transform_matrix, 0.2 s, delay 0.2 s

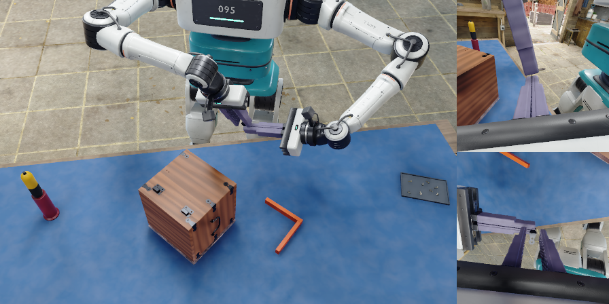R 380 87 256, -29 35 -89, -21 -93 -30, 26. L 375 106 226, -21 -93 -30, -96 13 26, 0. Base. Camera 1166 181 1091, -62 -11 -78, -17 98 1
right matrix: 0.932 -0.215 -0.292 0.380 -0.105 -0.930 0.351 0.087 -0.347 -0.297 -0.890 0.256; gripper: 0.026
left matrix: 0.200 -0.957 -0.208 0.375 -0.342 0.131 -0.931 0.106 0.918 0.257 -0.301 0.226; gripper: 0.000
base: 0.000 0.000 0.000

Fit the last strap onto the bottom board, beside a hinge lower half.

right matrix: 0.932 -0.215 -0.292 0.379 -0.104 -0.930 0.352 0.087 -0.347 -0.298 -0.889 0.254
